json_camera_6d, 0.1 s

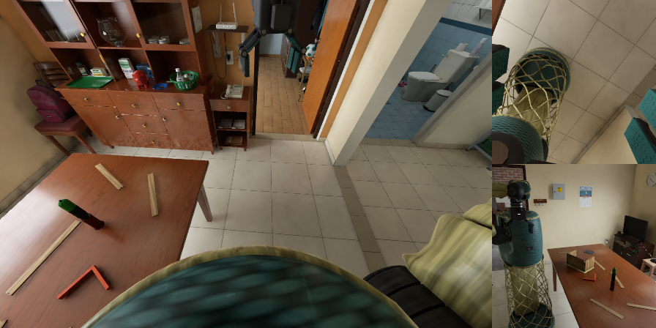R 60 -236 436, 0 67 74, 98 -13 12, 112. Base. Head -10 48. Camera 846, 0 -67 -74
{"arm": {"position": [0.060, -0.236, 0.436], "rotation": [-0.173, -0.730, 0.661, 0.985, -0.127, 0.118], "gripper": 0.112}, "base": [0.000, 0.000, 0.000], "head": [-0.177, 0.833]}

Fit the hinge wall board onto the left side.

{"arm": {"position": [0.061, -0.236, 0.435], "rotation": [-0.173, -0.730, 0.661, 0.985, -0.127, 0.118], "gripper": 0.112}, "base": [0.052, 0.000, -0.003], "head": [-0.177, 0.833]}
